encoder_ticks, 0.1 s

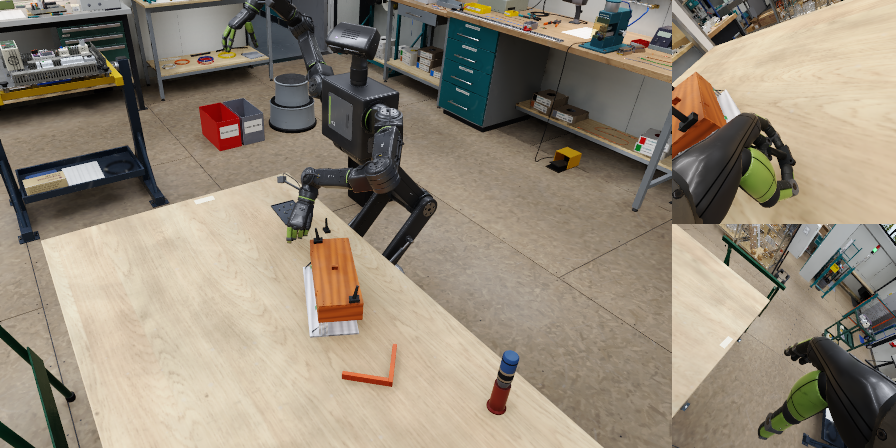R joints 23 124 22 99 123 -90 20, 308 -383 521, 0 0 -100, 100 0 0, 96, tips 15 -12 123, 21 106 124, 4 106 125, -13 107 122, -28 104 102. L joints 85 52 -112 123 35 -84 133, 448 241 40, 13 -13 -98, -69 -72 0, 13, tips 17 -27 107, 17 -66 108, 7 -45 63, -10 -43 56, -21 -42 50. Torso joints 365. Base. Camera 1130 1549 1103, -46 -69 -56, -84 54 2
2310,3454,2303,3171,3447,1022,2271,96,15,-12,123,21,106,124,4,106,125,-13,107,122,-28,104,102,3010,2645,772,3444,2448,1097,3556,13,17,-27,107,17,-66,108,7,-45,63,-10,-43,56,-21,-42,50,365,0,0,2048

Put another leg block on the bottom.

2307,3458,2306,3164,3450,1021,2267,96,15,-12,123,21,106,124,4,106,125,-13,107,122,-28,104,102,3071,2689,767,3492,2464,1155,3439,0,17,-32,104,18,-58,105,7,-45,63,-10,-43,56,-21,-41,51,362,0,0,2048
